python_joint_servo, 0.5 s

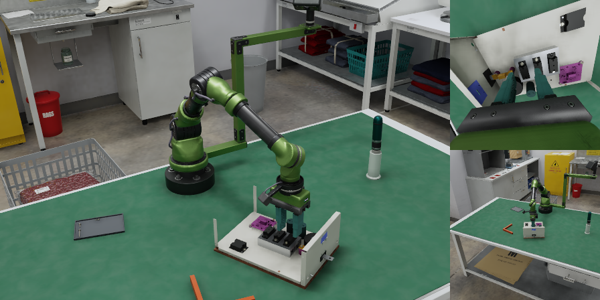R joints 7 42 24 81 -38 73 -112, 495 72 88, 0 1 -100, -93 -37 0, 40. Camera 1417 -569 905, -79 40 -46, 47 88 -4
arm.servo_j([0.131, 0.727, 0.423, 1.407, -0.661, 1.266, -1.959])
arm.gripper.move(0.040)

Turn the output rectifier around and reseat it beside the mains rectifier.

arm.servo_j([0.104, 0.692, 0.361, 1.450, -0.594, 1.226, -1.638])
